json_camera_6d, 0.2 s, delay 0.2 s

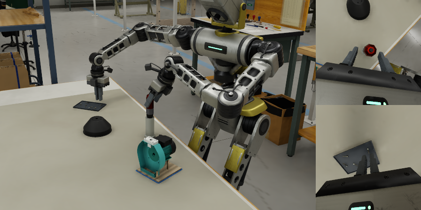R -309 -38 1864, 0 92 38, 89 18 -43, 10. L -25 -15 1504, -42 71 57, 53 -32 78, 60. Base. Camera 724, 1 -93 -38
{"right": {"position": [-0.309, -0.038, 1.864], "rotation": [0.461, -0.338, 0.821, 0.887, 0.178, -0.425], "gripper": 0.010}, "left": {"position": [-0.025, -0.015, 1.504], "rotation": [-0.735, -0.633, 0.243, 0.532, -0.317, 0.785], "gripper": 0.060}, "base": [0.000, 0.000, 0.000]}

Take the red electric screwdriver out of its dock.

{"right": {"position": [-0.309, -0.038, 1.864], "rotation": [0.461, -0.337, 0.821, 0.887, 0.178, -0.425], "gripper": 0.010}, "left": {"position": [-0.041, 0.010, 1.525], "rotation": [-0.737, -0.629, 0.247, 0.533, -0.317, 0.784], "gripper": 0.060}, "base": [0.000, 0.000, 0.000]}
